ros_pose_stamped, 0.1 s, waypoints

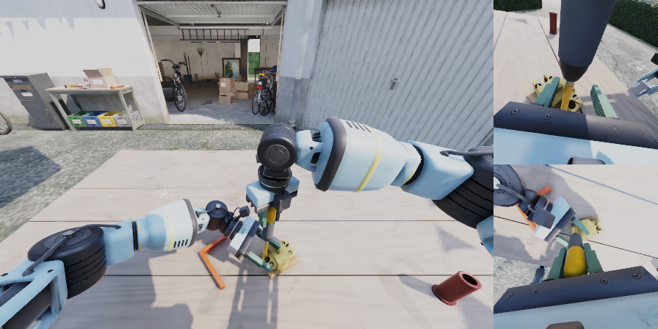R 479 -58 207, 0 0 -100, 48 -88 0, 31. L 456 -74 69, -44 -84 -32, -88 47 -2, 60. Base. Camera 206 0 557, 83 0 -56, 0 -100 0
right_pose: {position: {x: 0.4788, y: -0.0578, z: 0.2075}, orientation: {x: 0.969, y: 0.247, z: 0.001, w: 0.001}}
right_gripper: {position: 0.0308}
left_pose: {position: {x: 0.4561, y: -0.0735, z: 0.0692}, orientation: {x: 0.416, y: -0.699, z: 0.306, w: 0.495}}
left_gripper: {position: 0.0595}
base: {forward: 0.0000, left: 0.0000, turn_left: 0.000}

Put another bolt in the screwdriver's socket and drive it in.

right_pose: {position: {x: 0.4795, y: -0.0588, z: 0.2041}, orientation: {x: 0.969, y: 0.247, z: 0.001, w: -0.002}}
right_gripper: {position: 0.0005}
left_pose: {position: {x: 0.4558, y: -0.0724, z: 0.0630}, orientation: {x: 0.421, y: -0.699, z: 0.297, w: 0.495}}
base: {forward: 0.0000, left: 0.0010, turn_left: 0.000}
